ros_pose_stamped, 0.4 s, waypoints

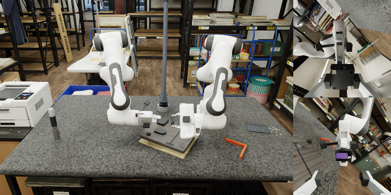R 533 -59 233, 0 100 -5, 71 4 70, 65. L 541 31 228, 1 -100 1, 70 0 -71, 37. Camera 1585 -92 879, -90 -3 -44, -3 100 0
right_pose: {position: {x: 0.5335, y: -0.0592, z: 0.2333}, orientation: {x: -0.279, y: -0.670, z: -0.635, w: 0.266}}
right_gripper: {position: 0.0655}
left_pose: {position: {x: 0.5412, y: 0.0307, z: 0.2283}, orientation: {x: 0.265, y: 0.651, z: -0.657, w: 0.273}}
left_gripper: {position: 0.0374}

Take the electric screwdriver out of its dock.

right_pose: {position: {x: 0.5192, y: -0.1527, z: 0.2430}, orientation: {x: -0.287, y: -0.741, z: -0.555, w: 0.245}}
left_pose: {position: {x: 0.5428, y: 0.0123, z: 0.2289}, orientation: {x: 0.271, y: 0.682, z: -0.625, w: 0.265}}
left_gripper: {position: 0.0004}
